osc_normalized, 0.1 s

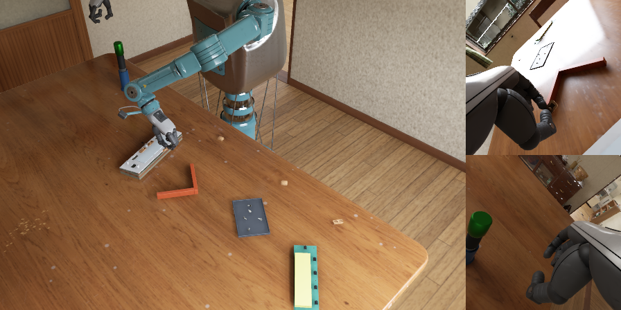R 431 -370 262, -1 0 -100, 97 26 -1, 15, tips 17 26 107, 17 68 108, 6 43 74. L 522 325 79, -4 13 -99, 31 -94 -14, 0, tips 18 -36 106, 19 -54 107, 6 -44 66. Base. Camera 1020 1422 1044, -44 -63 -64, -82 58 -1

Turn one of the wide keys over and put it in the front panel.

[0.000, 0.000, 0.000, 0.000, 0.000, 0.000, 0.68, 0.000, 0.000, 0.000, 0.000, 0.000, 0.000, 0.000, 0.000, 0.000, 0.000, 0.000, 0.000, 0.000, 0.000, 0.000, 1.00, 0.000, 0.000, 0.000, 0.000, 0.000, 0.000, 0.000, 0.000, 0.000, 0.004, -0.186, 0.029]
